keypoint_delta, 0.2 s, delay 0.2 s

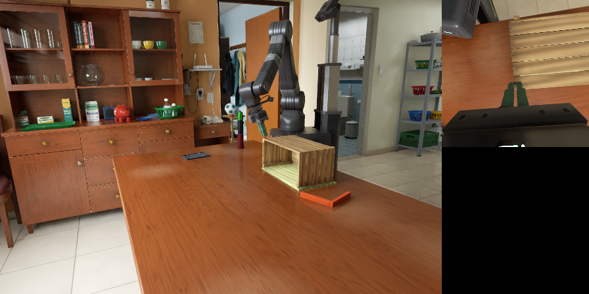R 202 270 1383, 34 93 12, 33 1 -94, 6. Base. Camera 1210, -1 23 97, 100 3 0

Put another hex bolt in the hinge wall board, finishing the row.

R499502499502500495498500506 B500500500
